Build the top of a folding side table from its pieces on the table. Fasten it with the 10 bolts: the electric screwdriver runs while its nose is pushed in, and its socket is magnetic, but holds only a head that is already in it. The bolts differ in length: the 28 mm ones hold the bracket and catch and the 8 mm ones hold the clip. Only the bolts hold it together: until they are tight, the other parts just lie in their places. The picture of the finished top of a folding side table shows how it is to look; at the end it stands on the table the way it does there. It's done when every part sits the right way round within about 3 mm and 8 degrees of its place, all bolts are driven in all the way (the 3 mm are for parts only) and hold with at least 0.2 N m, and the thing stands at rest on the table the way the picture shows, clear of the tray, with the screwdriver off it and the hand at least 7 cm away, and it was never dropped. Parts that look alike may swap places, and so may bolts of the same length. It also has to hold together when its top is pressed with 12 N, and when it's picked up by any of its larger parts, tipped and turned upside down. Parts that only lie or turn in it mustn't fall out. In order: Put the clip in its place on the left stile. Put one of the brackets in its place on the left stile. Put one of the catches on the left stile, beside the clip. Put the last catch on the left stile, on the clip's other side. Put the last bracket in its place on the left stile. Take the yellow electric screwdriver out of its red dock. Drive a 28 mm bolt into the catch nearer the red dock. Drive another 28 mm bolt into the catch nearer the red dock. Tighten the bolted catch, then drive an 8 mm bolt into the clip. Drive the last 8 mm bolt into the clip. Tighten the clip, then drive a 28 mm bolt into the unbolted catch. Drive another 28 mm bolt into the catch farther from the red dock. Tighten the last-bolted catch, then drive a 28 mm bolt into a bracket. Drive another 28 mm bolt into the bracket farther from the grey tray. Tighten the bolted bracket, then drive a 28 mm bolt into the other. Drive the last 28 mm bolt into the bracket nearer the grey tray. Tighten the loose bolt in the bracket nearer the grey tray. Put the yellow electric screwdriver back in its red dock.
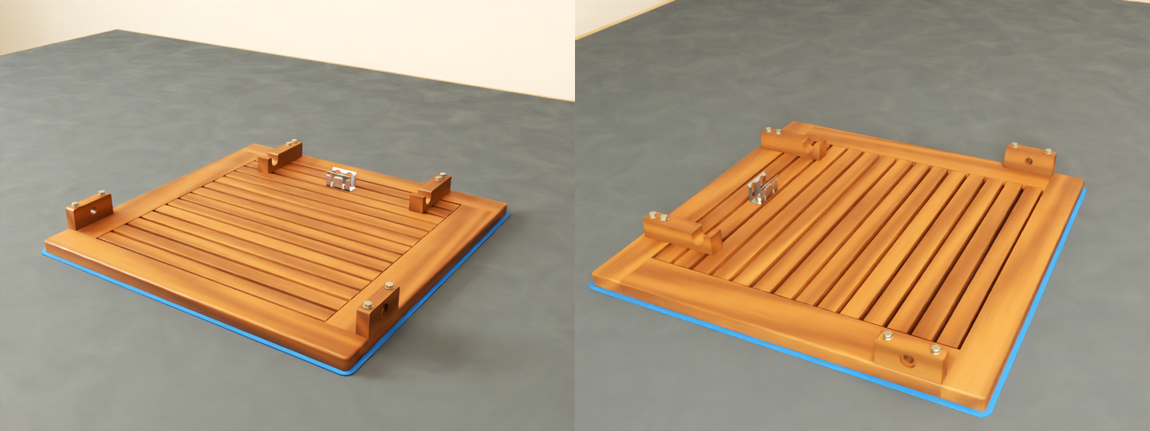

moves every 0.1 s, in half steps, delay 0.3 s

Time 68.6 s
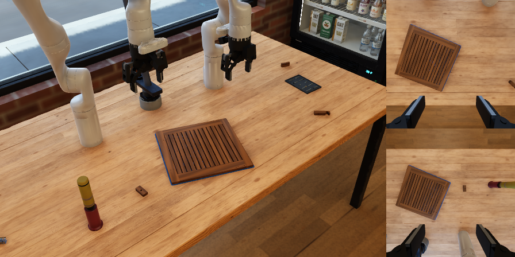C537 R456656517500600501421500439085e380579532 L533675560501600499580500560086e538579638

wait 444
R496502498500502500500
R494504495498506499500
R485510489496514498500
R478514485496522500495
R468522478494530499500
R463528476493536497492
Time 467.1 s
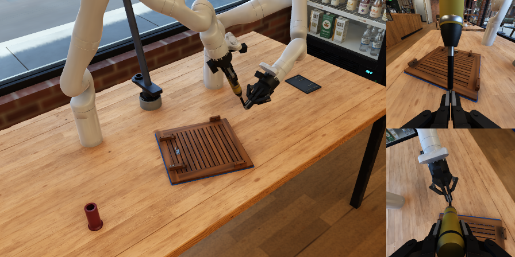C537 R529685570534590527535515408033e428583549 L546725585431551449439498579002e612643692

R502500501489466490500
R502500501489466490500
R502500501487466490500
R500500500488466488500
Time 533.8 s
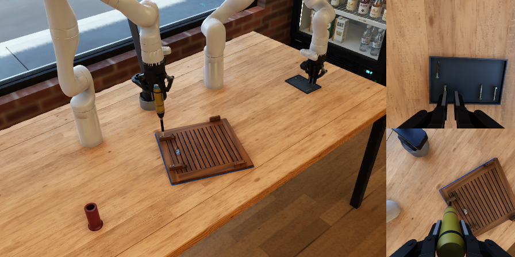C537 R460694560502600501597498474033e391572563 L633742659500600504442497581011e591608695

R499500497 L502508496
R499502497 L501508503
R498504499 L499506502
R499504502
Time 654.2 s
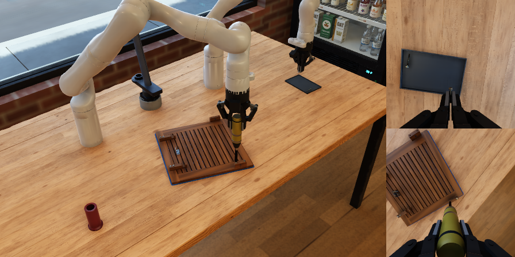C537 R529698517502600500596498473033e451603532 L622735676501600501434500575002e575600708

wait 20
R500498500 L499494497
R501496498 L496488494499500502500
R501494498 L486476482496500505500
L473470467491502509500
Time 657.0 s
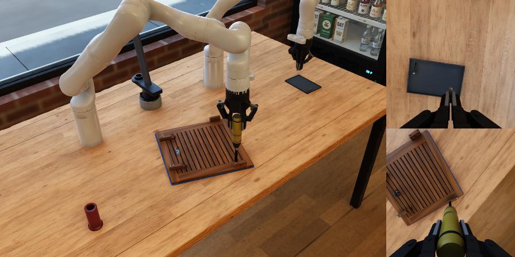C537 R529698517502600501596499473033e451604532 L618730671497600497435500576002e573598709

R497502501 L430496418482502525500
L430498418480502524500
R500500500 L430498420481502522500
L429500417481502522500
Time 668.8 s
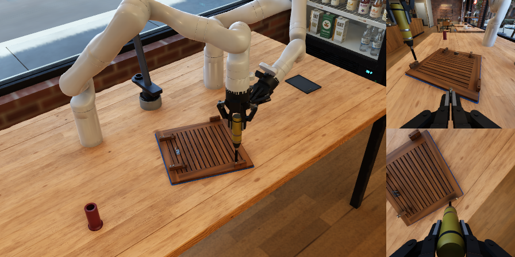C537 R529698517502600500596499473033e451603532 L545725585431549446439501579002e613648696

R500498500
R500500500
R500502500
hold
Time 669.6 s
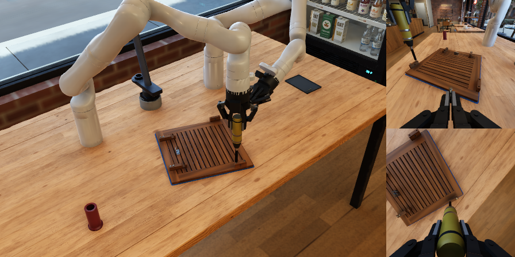C537 R529698517502600500596498473033e451604532 L545725585431549446439501579002e613648696

hold
hold
R500500500
hold
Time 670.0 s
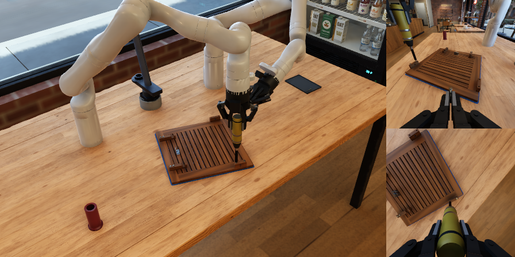C537 R529698517502600500596498473033e451604532 L545725585431549446439501579002e613648696

hold
hold
hold
hold
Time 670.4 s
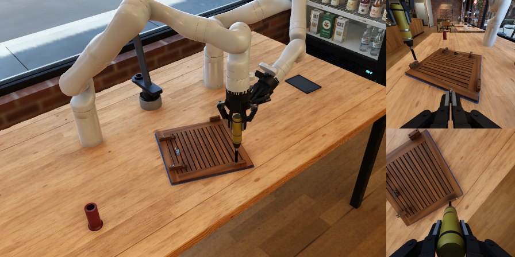C537 R529698517502600500596498473033e451604532 L545725585431549446439501579002e613648696

hold
hold
hold
hold
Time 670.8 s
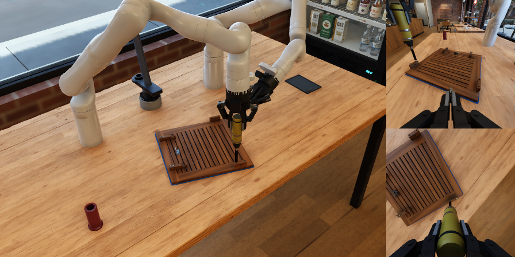C537 R529698517502600500596498473033e451604532 L545725585431549446439501579002e613648696

hold
hold
hold
hold
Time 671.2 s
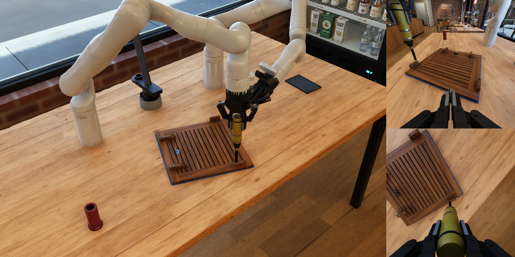C537 R529698517502600500596498473033e451604532 L545725585431549446439501579002e613648696

hold
hold
R500502500
R500504500
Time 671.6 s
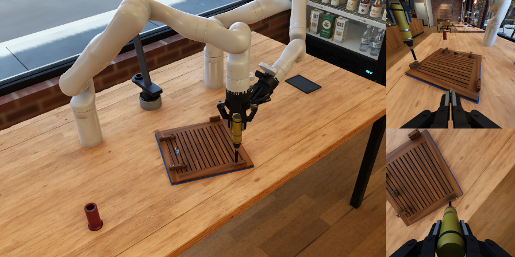C537 R529698517502600500596498473033e451604532 L545725585431549446439501579002e613648696

R500508500
R502512501
R502514501
hold
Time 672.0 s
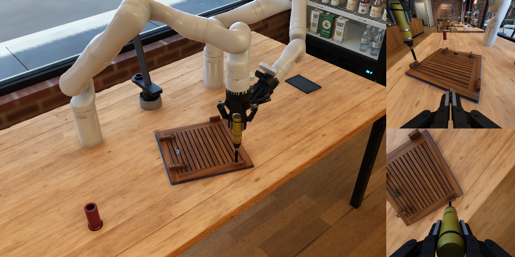C537 R529698517502600500596498473033e451604532 L545725585431549446439501579002e613648696

R499510502
hold
hold
hold
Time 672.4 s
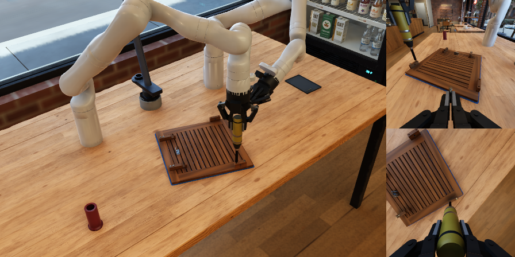C537 R529699517502600500596499473033e452604532 L545725585431549446439501579002e613648696

R500512500
hold
hold
hold
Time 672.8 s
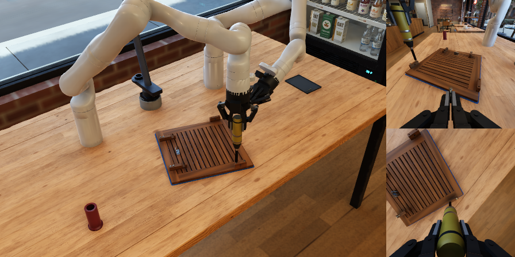C537 R529699517502600500596499473033e452604532 L545725585431549446439501579002e613648696

R500512500
R503512499
hold
R500512500
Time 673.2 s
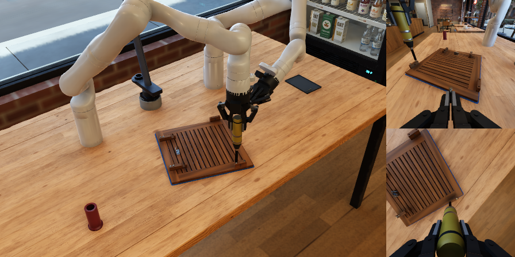C537 R529699517501600500596499473033e452604532 L545725585431549446439501579002e613648696

hold
hold
hold
hold
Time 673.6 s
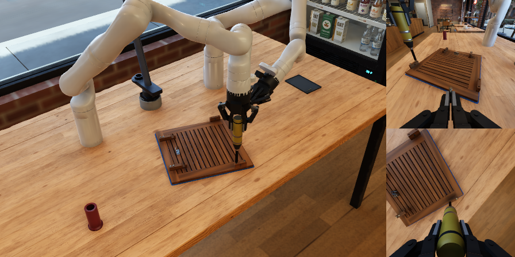C537 R529699517501600500596499473033e452604532 L545725585431549446439501579002e613648696

hold
hold
hold
hold
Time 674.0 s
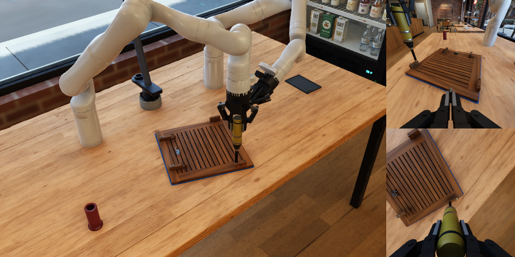C537 R529699517501600500596499473033e452604532 L545725585431549446439501579002e613648696

hold
hold
hold
R500510500
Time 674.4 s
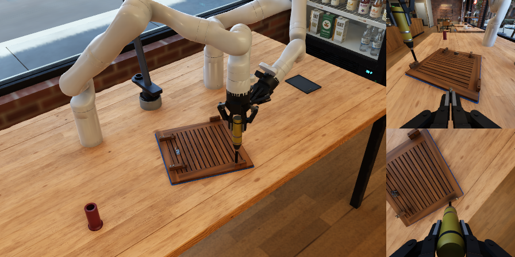C537 R529699517501600500596499473033e452604532 L545725585431549446439501579002e613648696

R500512500
hold
hold
hold
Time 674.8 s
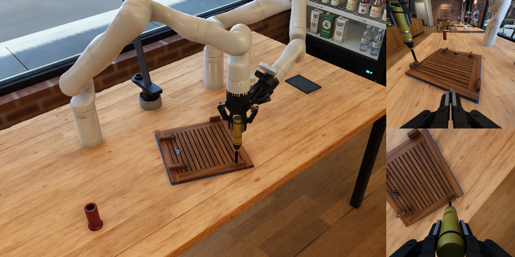C537 R529700517501600500596499473033e452604532 L545725585431549446439501579002e613648696

hold
hold
R498510499
hold
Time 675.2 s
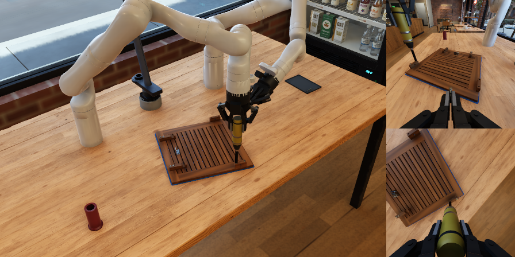C537 R529700517501600501596499473033e452604532 L545725585431549446439501579002e613648696

hold
R500512500
hold
hold
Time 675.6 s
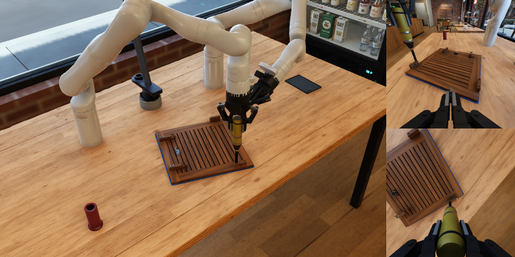C537 R529700517502600501596499473033e452604532 L545725585431549446439501579002e613648696

hold
hold
hold
R500512500
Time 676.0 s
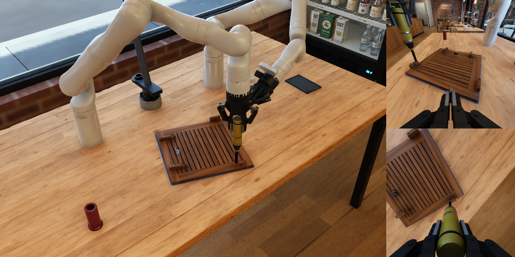C537 R529700517501600501596499473033e452604532 L545725585431549446439501579002e613648696

hold
hold
R502510501
hold
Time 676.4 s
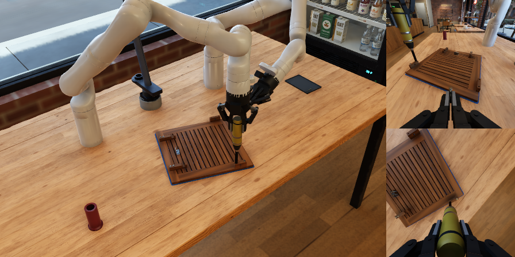C537 R529700517501600501596499473033e452604532 L545725585431549446439501579002e613648696

R500512500
hold
hold
hold
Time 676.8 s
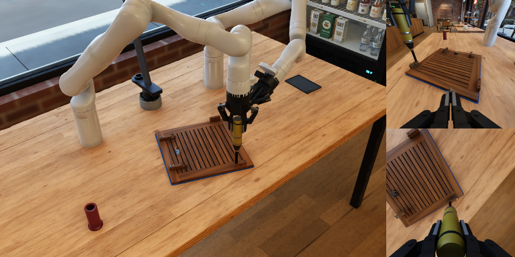C537 R529700517501600500596499473033e452605532 L545725585431549446439501579002e613648696

hold
hold
hold
hold
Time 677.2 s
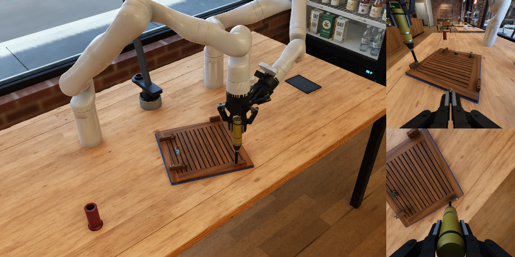C537 R529701517501600501596499473033e452605532 L545725585431549446439501579002e613648696

hold
hold
hold
hold
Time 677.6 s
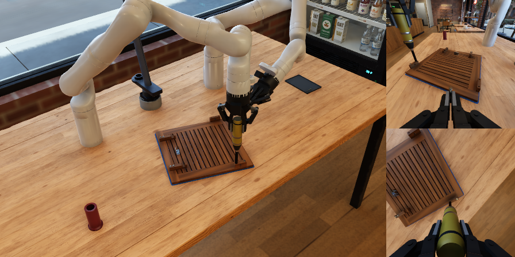C537 R529701517501600501597499474033e452605532 L545725585431549446439501579002e613648696

hold
hold
hold
hold
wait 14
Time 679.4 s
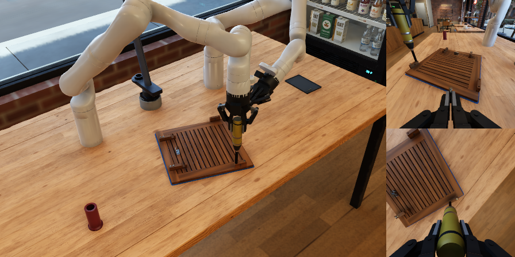C537 R529701517501600501596499473033e452605532 L545725585431549446439501579002e613648696

hold
R502506501
R500498500
R502490501
R502478501
R508470502
R516468503
R522486506
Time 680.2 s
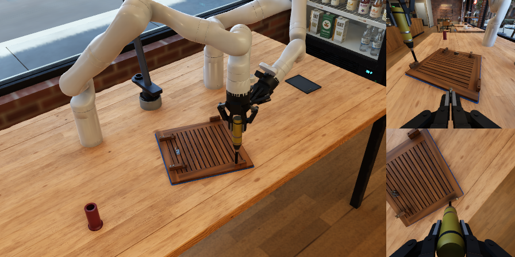C537 R529700517501600500596499473033e452604532 L545725585431549446439501579002e613648696

R524502505
R526498506
R525496508
R517504506
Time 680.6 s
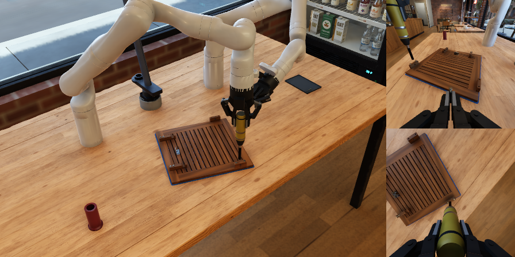C537 R532696518502600501596499473033e454605533 L545725585431549446439501579002e613648696

R508506502
R504504502500500500500
hold
hold
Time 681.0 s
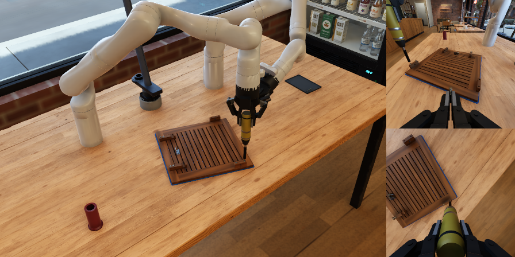C537 R537696519501600500596499473033e458609534 L545725585431549446439501579002e613648696

hold
hold
hold
hold
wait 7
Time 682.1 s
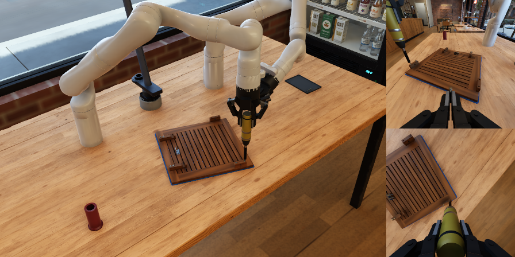C537 R537697519501600500596499473033e459610534 L545725585431549446439501579002e613648696

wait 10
R498500499
hold
R498504499
R498504499
R497506501
R498504499
R500502500
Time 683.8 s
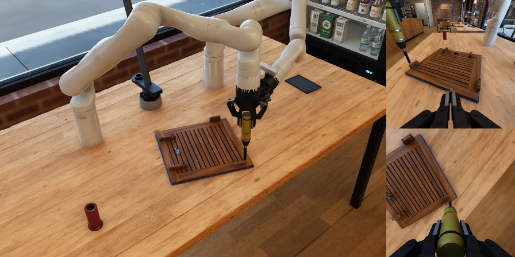C537 R537698519502600500596499473033e458610534 L545725585431549446439501579002e613648696

R500500500
hold
hold
hold
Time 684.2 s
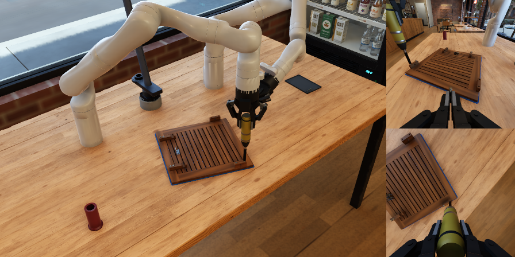C537 R537699519502600501596499473033e458610534 L545725585431549446439501579002e613648696

hold
hold
hold
hold
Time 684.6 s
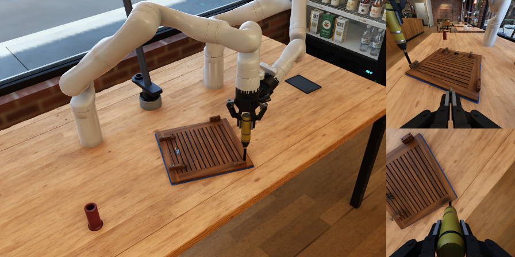C537 R537699519502600500596499473033e458610534 L545725585431549446439501579002e613648696

hold
hold
hold
hold
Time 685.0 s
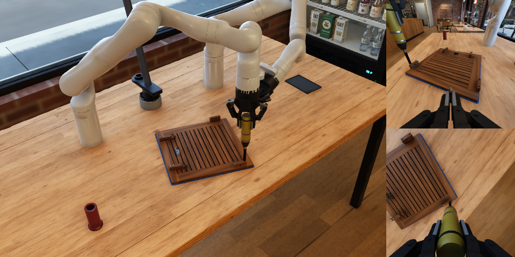C537 R537699519502600500596499473033e458610534 L545725585431549446439501579002e613648696

hold
hold
hold
hold
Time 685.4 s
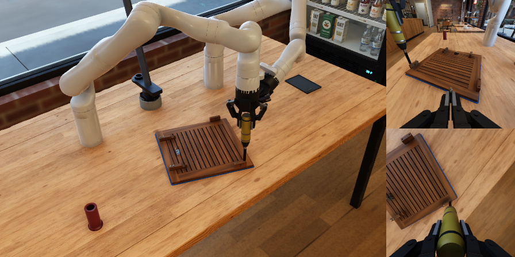C537 R537699519502600500596499473033e458610534 L545725585431549446439501579002e613648696

hold
hold
hold
hold
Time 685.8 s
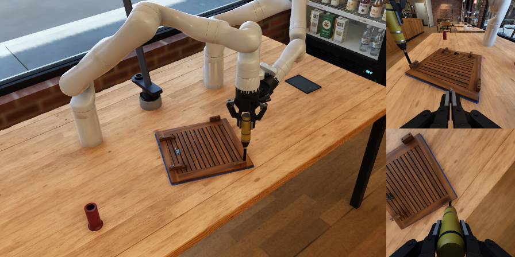C537 R537699519502600500596499473033e458610534 L545725585431549446439501579002e613648696

hold
R500504500
R499508502
R499512502
